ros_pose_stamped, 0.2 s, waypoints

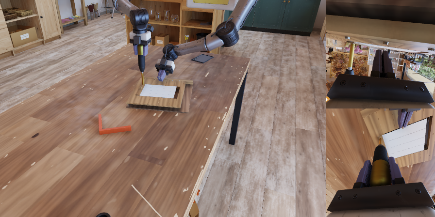R 557 -229 216, -2 0 -100, -6 100 1, 36. L 495 -149 63, 82 -2 -57, 2 100 0, 2. Base. Camera 1708 355 650, -80 -32 -51, -37 93 0
right_pose: {position: {x: 0.5573, y: -0.2287, z: 0.2161}, orientation: {x: 0.030, y: -0.999, z: -0.002, w: 0.011}}
right_gripper: {position: 0.0356}
left_pose: {position: {x: 0.4947, y: -0.1492, z: 0.0630}, orientation: {x: 0.010, y: 0.887, z: -0.006, w: 0.462}}
left_gripper: {position: 0.0018}
base: {forward: 0.0000, left: 0.0000, turn_left: 0.000}

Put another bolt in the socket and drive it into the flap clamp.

right_pose: {position: {x: 0.5571, y: -0.2287, z: 0.2118}, orientation: {x: 0.029, y: -1.000, z: -0.001, w: 0.006}}
right_gripper: {position: 0.0003}
left_pose: {position: {x: 0.4943, y: -0.1487, z: 0.0629}, orientation: {x: 0.010, y: 0.887, z: -0.006, w: 0.462}}
left_gripper: {position: 0.0030}
